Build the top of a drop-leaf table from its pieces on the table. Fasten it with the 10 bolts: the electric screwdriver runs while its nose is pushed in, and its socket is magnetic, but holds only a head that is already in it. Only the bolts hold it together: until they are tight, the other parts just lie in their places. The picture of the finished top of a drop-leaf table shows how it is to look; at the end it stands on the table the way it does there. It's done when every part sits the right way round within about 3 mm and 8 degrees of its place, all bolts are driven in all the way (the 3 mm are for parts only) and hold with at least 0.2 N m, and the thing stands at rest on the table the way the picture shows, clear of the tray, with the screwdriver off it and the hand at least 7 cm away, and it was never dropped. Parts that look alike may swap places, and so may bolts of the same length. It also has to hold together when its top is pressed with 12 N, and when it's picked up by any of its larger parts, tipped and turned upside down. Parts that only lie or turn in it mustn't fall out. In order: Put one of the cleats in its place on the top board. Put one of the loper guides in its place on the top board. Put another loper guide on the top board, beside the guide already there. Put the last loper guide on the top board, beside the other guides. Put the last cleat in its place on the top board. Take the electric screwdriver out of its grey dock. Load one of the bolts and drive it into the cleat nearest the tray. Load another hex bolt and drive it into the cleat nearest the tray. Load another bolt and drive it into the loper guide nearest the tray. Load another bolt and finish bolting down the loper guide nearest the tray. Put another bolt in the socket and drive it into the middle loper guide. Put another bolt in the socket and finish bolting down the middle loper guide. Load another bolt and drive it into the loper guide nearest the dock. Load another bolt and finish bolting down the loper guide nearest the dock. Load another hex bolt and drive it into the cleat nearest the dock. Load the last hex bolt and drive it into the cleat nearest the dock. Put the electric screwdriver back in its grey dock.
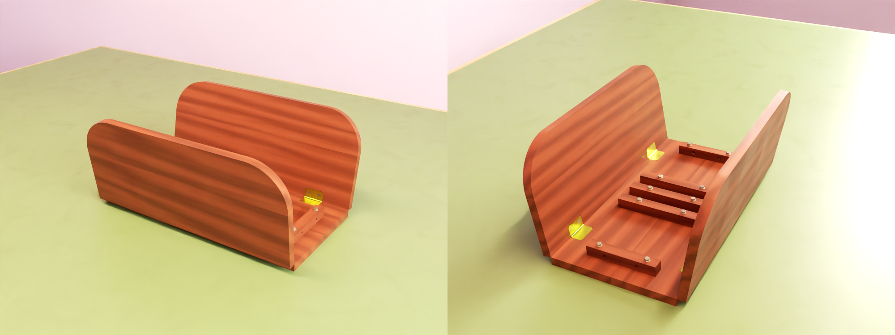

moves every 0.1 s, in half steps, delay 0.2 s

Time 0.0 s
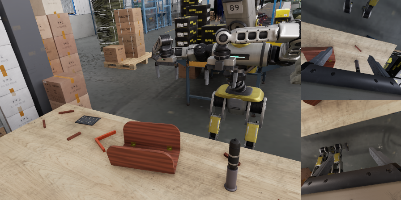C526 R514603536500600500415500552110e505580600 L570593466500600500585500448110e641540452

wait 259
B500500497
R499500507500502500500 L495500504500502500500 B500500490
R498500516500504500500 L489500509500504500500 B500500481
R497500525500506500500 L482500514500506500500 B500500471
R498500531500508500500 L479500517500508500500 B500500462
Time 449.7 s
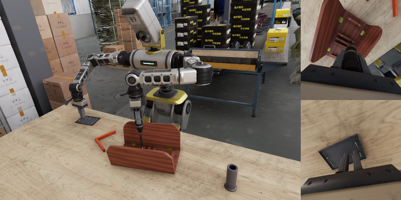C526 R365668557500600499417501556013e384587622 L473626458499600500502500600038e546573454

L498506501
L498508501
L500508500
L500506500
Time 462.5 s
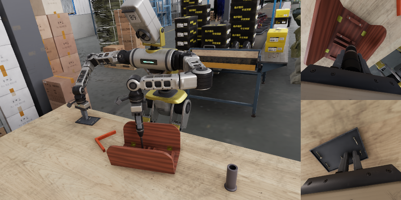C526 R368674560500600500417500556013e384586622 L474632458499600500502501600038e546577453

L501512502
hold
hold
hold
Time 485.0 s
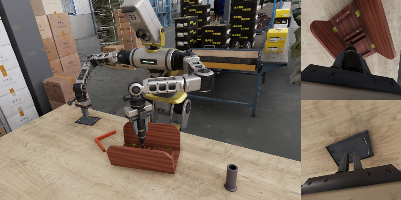C526 R372667554500600500415500552014e384587620 L476630441499600500588501548038e548580453

hold
hold
hold
hold
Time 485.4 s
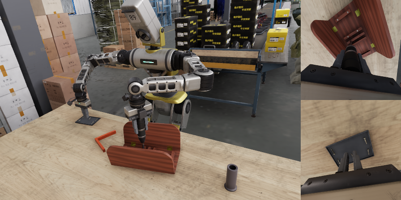C526 R372667554500600500415500552014e384587620 L476629441500600500588500548038e547579453

hold
hold
hold
hold
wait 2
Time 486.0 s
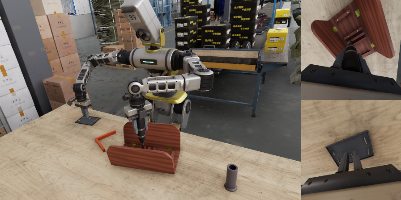C526 R372667554500600500415500552014e384587620 L476629441500600500588500548038e547579453

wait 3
L500496500
L499496498
hold
L500498500
L500502500
L500504500
hold
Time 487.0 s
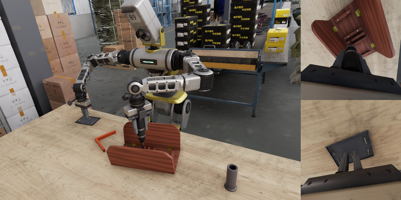C526 R372667554500600500415500552014e384587620 L476629441500600500588500548038e547579453

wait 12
L501504502
L503506501
L503508501
L503510501
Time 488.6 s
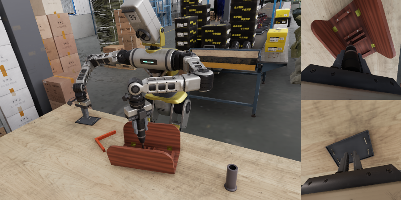C526 R372667554500600500415500552014e384587620 L476629441500600500588500548038e547579453

hold
hold
L500510500
L500510500
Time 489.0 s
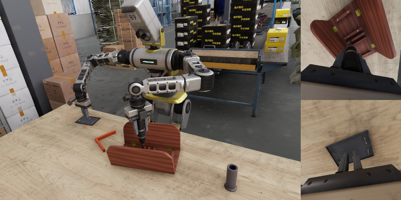C526 R372667554500600500415500552014e384587620 L476630441499600500588501548038e548579453

hold
L503510501
hold
hold
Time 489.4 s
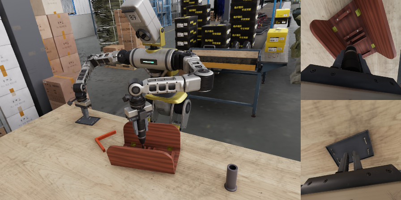C526 R372667554500600500415500552014e384587620 L476630441499600500588501548038e547580453

R500500500 L501510502
L499510503
L500510500
hold
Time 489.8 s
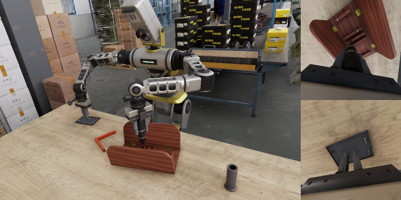C526 R372667554500600500415500552014e384587620 L476631441499600500588501548038e548580453

hold
L501510502
hold
hold
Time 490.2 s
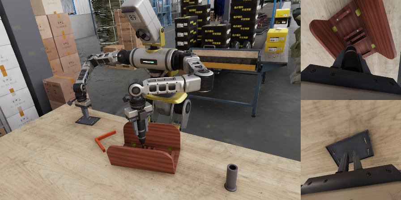C526 R372667554500600500415500552014e384587620 L476631441499600500588501548038e547580453

hold
hold
Le496534502
L503510501
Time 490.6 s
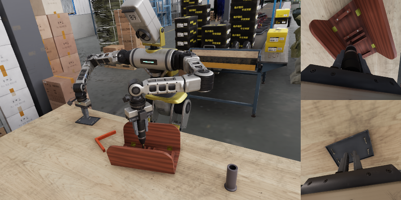C526 R372667554500600500415500552014e384587620 L476631441499600500588501548038e547580453

L502512499
hold
hold
L501510502
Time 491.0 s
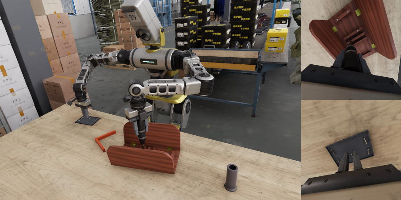C526 R372667554500600500415500552014e384587620 L476631441499600500588501548038e547584454

hold
hold
hold
hold
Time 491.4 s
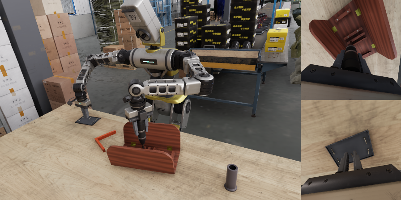C526 R372667554500600500415500552014e384587620 L476631441499600500588501548038e547584454

L500512500
hold
L501510502
hold
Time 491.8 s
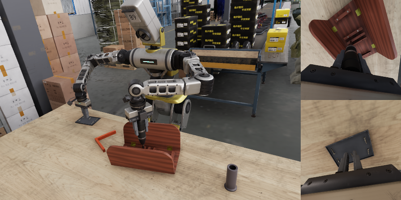C526 R372667554500600500415500552014e384587620 L476631441499600500588501548038e547584454

hold
L502512499
hold
hold
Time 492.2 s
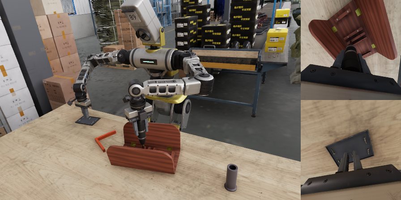C526 R372667554500600500415500552014e384587620 L476632441499600499588501548038e547584454

L501510502
hold
hold
L501512502
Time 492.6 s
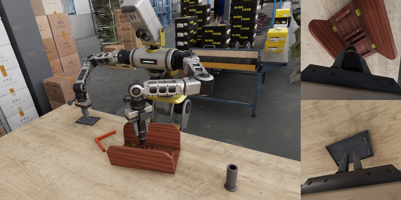C526 R372667554500600500415500552014e384587620 L476632441499600500588501548038e547584454

hold
hold
hold
hold
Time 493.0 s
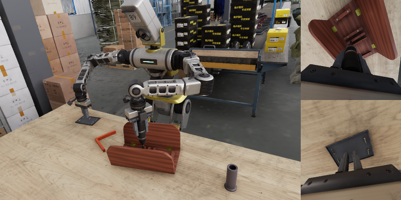C526 R372667554500600500415500552014e384587620 L476632441499600499588501548038e547584454

hold
hold
hold
hold
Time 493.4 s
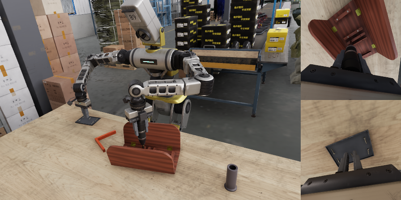C526 R372667554500600500415500552014e384587620 L476632441499600499588501548038e547584454

hold
L502512499
hold
hold
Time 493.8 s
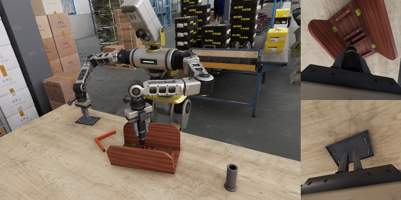C526 R372667554500600500415500552014e384587620 L476632441499600499588501548038e547584454

L501510502
hold
L501512502
hold
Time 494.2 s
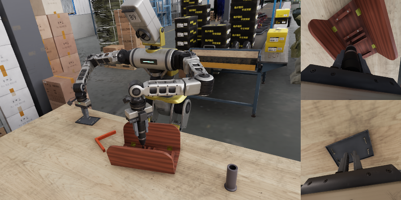C526 R372667554500600500415500552014e384587620 L476632441499600500587501548038e547584454

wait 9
R503504501
R504508505
R503508507
R503508507
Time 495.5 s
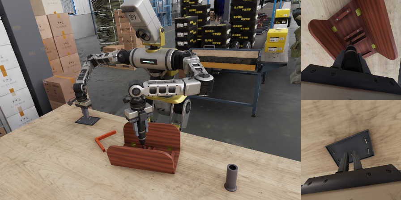C526 R373668554500600500415500552014e384587620 L476632441499600500588501548038e547584454

R505510507
R505510507
R504508505
R504508505
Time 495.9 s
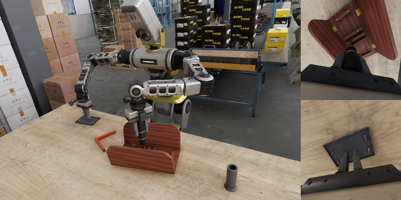C526 R374670556500600500415500552014e384586621 L476632441499600500588501548038e547584454

R502510504
R501510502
R501512502
R501512502
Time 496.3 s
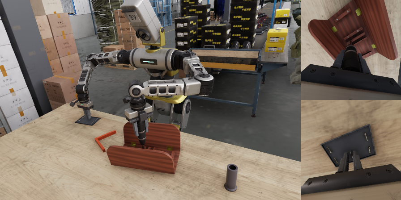C526 R374672557500600500415500552014e384586621 L476632441499600500588501548038e547584454

R500512500
R502512499
R502512499
R500500500
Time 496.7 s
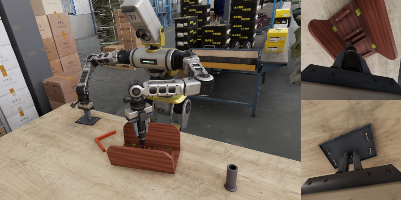C526 R374674557500600500415500552014e384587621 L476632441499600500588501548038e547584454

hold
hold
hold
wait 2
R499500498500500500486
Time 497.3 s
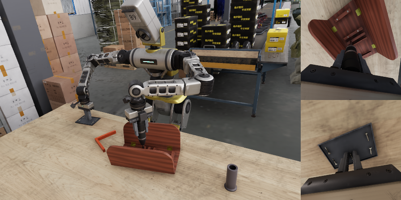C526 R374674557500600500415500552014e384587621 L476632441499600500588501548038e547584454

hold
R499502498
hold
hold
hold
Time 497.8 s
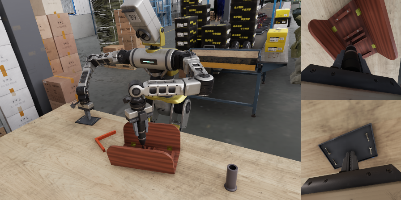C526 R374674557500600500415500552002e384587621 L476632441499600500588501548038e547584454

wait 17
R499492498 L501506502
R501470497499502498500 L501494502
R508456484497510493500 L501478502
R529462454489524479500 L501460502
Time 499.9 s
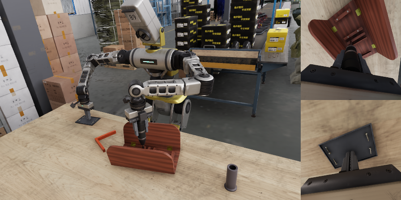C526 R374673557500600500415500552002e384587621 L476632441499600500588501548038e547584454

R548476427483538464500 L490440508502496499500
R555486411484546455500 L466442522500490500500
R557490406487546451500 L443452536500484500500
R559490405489544451500 L431462543500478500500
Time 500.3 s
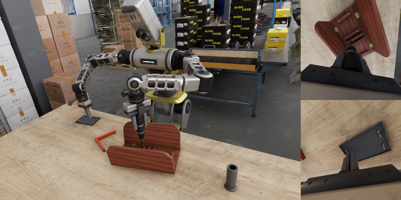C526 R382666545519598489430521568002e384588620 L475623442500600500586500550038e546581453

R559488407492544449500 L428470546500476500500
R558486408495542446500 L427472549500478500500e430466513
R558486410498540442500 L425470550500478500500
R556486410502536441500 L424468548498476501500
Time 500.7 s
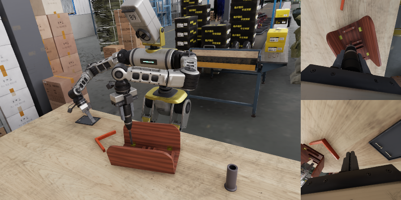C526 R395663524548583472470546584002e383602611 L460615452500600501577500564038e532577454

R556486408506532439500 L426470547498476501500
R556486408508528439500 L426470547500478500500
R555484411509526438500 L426472547501478502500
R553482412511522437500 L428474546501478502500
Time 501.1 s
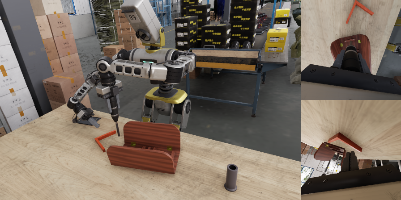C526 R407660504571556458515546588002e386615598 L443609462500600500565500576038e516570459

R553482412513518436500 L440484539498482501500
R550482411515514436500 L464508523498488501500
R545484419515510442500 L486522508
R537488437512504454500 L498516501
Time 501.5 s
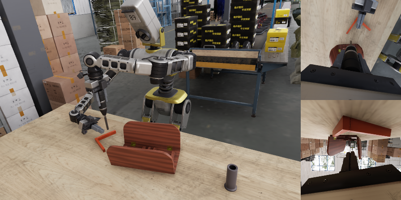C526 R419656485584522450545522586002e394627581 L429605472500600500553500585038e500566469

R525492460508502471500
R512496482504502488500
R503500497
hold
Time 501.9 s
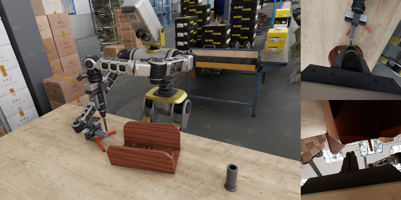C526 R426653473586500448552500586002e402632566 L428608472500600500552500586038e499568469

hold
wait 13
R504498498499500498509
R509496496
R515492494
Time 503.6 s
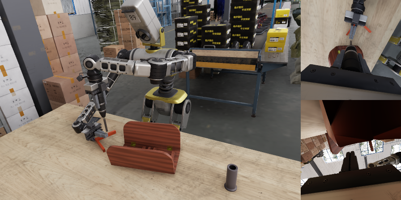C526 R426653472585500448552500585002e403632566 L428608472500600500552500586038e499568469

R513490495
R507490497
R502488499
R500488500
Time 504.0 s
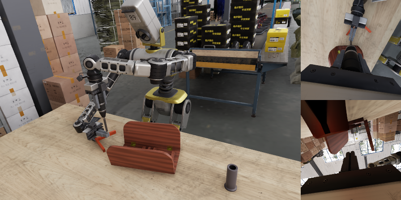C526 R428652471585500448552500585002e403632566 L428608472500600500552500586038e499568469

R500490500
R499486498
R499476498
R499472498
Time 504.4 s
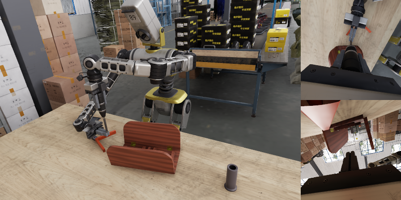C526 R429650471585500448552500585002e403632567 L428608472500600500552500586038e499568469

R497482499
hold
R501490497
R502496499
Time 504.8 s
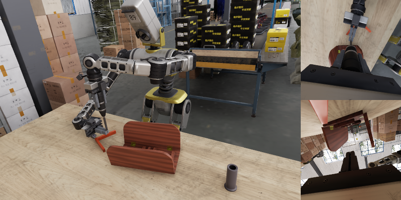C526 R428647471585501448552500585003e401631567 L428607472500600499552501586038e499567470

R500504500
R501510502
hold
R500502500500500500500
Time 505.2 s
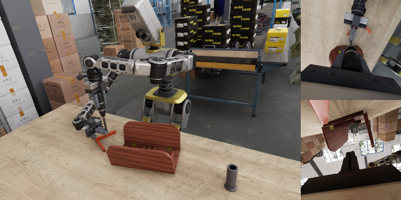C526 R428648471586500448552500586003e402631567 L428608472499600499552501586038e499567469

hold
hold
hold
hold
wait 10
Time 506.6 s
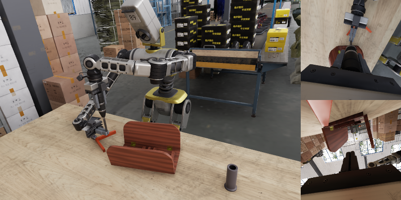C526 R428648471586500448552500586002e402631567 L428608472499600499552501586038e499568469

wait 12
R500498500500500500514
R500498500500500500511
hold
hold
hold
hold
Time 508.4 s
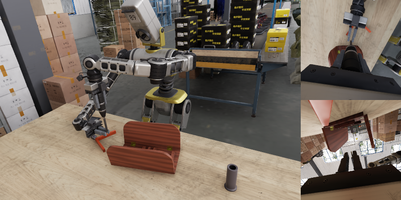C526 R428648471586501448552500586013e402631567 L428608472500600500552500586038e499568469

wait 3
R489500509 L500486500
R470500521 L502468499
R452504537507500501500 L516460496500494500500
R445508550519500505500 L537470489500484500500e537478479
R443514562534502510500 L562490482501474502500e562478462
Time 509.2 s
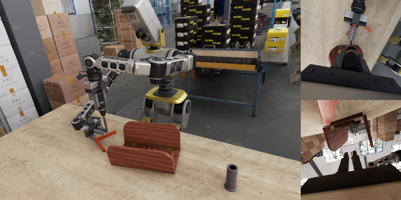C526 R425648473586500448552500586013e401631568 L428605472500600500552500586038e499566470

R446520574549506515500 L577510477500468500500
R446524580557508518500 L583522477502466499500
R444522581557512518500 L585526476502464499500
R444522581557516518500 L587526476500464500500
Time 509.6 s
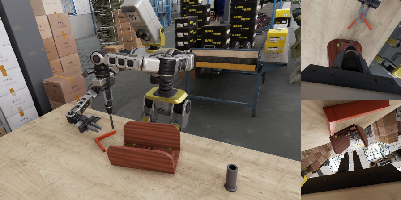C526 R411652489583523449555479581013e390622584 L443604468499600500533501594038e516564460

R443522583556518521500 L585524476500464500500
R441522584554520521500 L583526477502464499500
R442522582552524522500 L585526474501464497500
R442520582550528523500 L583526475499466498500e584510494
